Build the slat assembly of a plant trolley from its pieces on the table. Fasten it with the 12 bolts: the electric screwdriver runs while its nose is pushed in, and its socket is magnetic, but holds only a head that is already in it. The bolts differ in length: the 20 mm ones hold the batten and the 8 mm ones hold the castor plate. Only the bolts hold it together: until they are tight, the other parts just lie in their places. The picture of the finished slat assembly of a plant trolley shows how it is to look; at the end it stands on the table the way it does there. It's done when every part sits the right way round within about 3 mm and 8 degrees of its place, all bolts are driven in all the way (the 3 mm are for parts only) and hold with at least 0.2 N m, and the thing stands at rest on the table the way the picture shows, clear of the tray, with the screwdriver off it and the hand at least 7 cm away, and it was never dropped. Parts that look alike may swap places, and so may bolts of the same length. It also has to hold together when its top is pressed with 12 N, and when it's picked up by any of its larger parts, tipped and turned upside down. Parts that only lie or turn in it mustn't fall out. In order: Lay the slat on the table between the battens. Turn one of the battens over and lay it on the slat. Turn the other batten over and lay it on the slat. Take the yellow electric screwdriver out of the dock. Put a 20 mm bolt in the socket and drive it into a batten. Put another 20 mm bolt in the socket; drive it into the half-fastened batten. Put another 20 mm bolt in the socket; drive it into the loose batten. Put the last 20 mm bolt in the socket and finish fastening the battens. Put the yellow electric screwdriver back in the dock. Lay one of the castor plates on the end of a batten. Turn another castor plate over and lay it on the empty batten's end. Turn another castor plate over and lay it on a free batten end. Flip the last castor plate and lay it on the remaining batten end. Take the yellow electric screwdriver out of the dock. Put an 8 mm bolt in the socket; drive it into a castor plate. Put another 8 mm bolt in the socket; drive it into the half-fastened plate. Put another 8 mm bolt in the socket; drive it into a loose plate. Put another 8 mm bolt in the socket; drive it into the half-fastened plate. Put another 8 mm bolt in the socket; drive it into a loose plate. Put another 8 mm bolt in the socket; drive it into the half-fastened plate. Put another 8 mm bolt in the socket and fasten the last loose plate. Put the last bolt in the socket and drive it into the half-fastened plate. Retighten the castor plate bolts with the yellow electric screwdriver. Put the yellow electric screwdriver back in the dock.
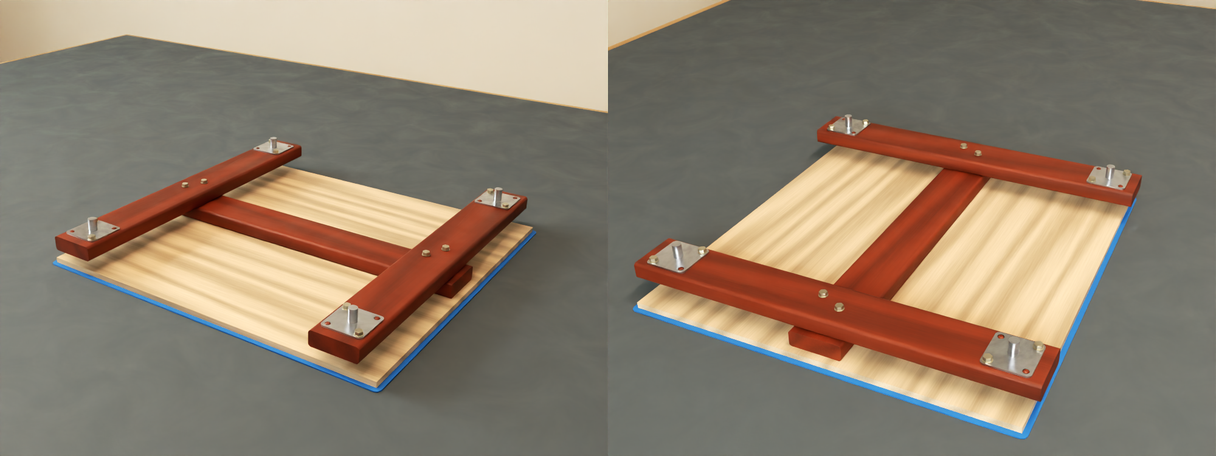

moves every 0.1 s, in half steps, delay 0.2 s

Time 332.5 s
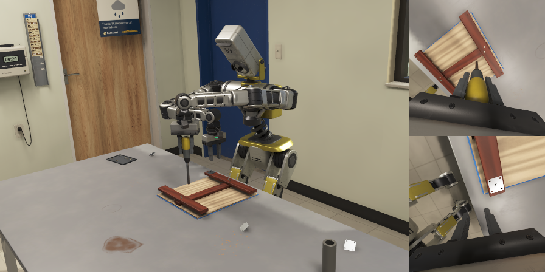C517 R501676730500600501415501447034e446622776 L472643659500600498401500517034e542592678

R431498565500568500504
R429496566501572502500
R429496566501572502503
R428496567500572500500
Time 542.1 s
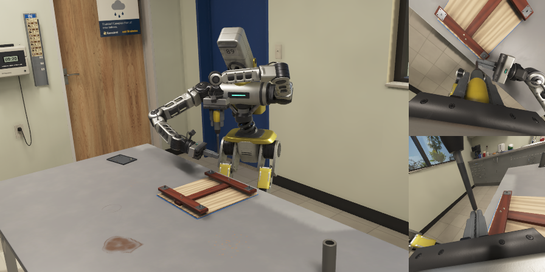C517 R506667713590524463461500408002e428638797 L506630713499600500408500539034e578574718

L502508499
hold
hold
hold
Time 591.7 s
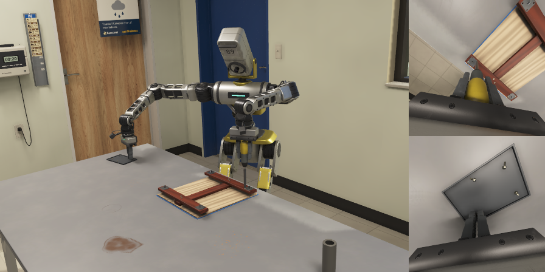C517 R387693794501600499448501585006e423611851 L532652661499600499408500539034e586594709

R498502497
R495502494
R493502493
R490500493
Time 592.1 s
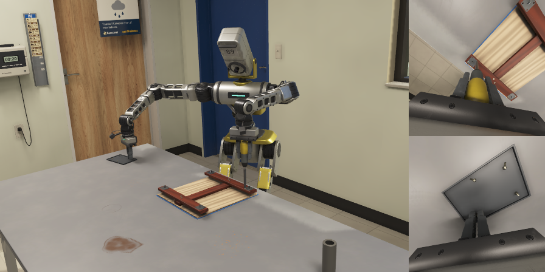C517 R386693794501600500448501585006e422612851 L532652661499600499408500539034e586594709

R490500493
R493500493
R494500495501500502504
hold
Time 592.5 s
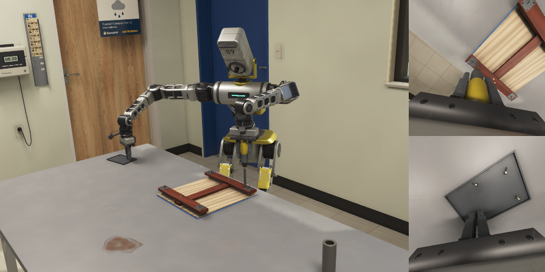C517 R385693793501600500448501585006e422612849 L532652661499600499408500539034e586594709

hold
hold
hold
hold
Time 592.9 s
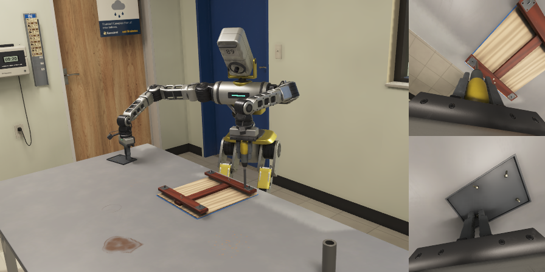C517 R384693792500600500448500585010e422613848 L532652661499600499408500539034e586594709

R500500500
R501500502
R504500502
R507500503
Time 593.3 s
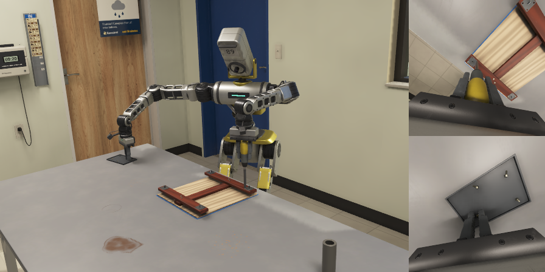C517 R384693792500600500448500585010e422613848 L532652661499600499408500539034e586594709

R508500501
R508500504
R509500506
R507500507
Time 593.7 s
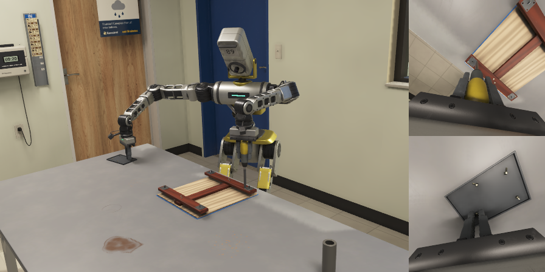C517 R385693793500600500448500585010e422612849 L532652661499600499408500539034e586594709

R505500504
R504500502
R503502500
R500504500
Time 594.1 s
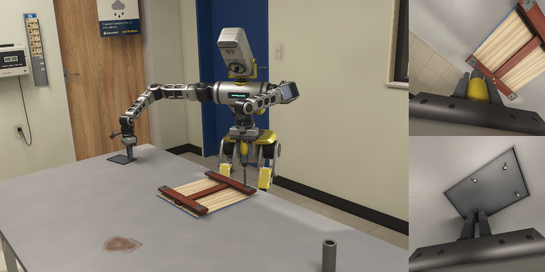C517 R387693794500600500448500585010e422612851 L532652661499600499408500539034e586594709

R499504498
hold
hold
hold
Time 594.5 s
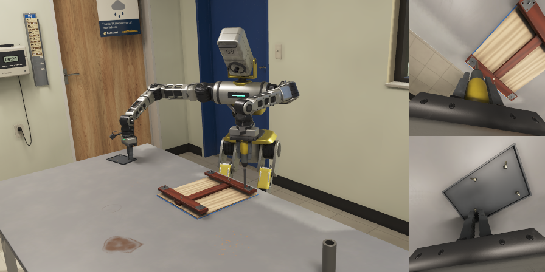C517 R387693794500600500448500585010e422612851 L532652661499600499408500539034e586594709

hold
hold
hold
hold
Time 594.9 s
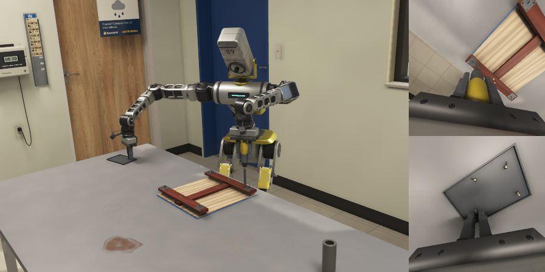C517 R387693794500600500448500585010e422612851 L532652661499600499408500539034e586594709

hold
hold
R500502500500500500497
hold
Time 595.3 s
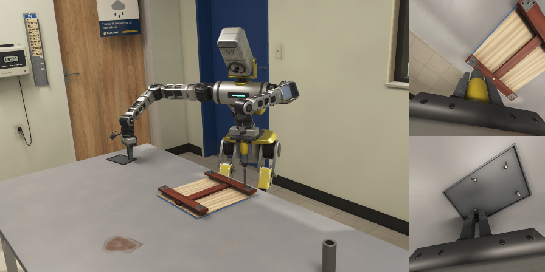C517 R387693794500600500448500585010e422612851 L532652661499600499408500539034e586594709

hold
hold
hold
hold
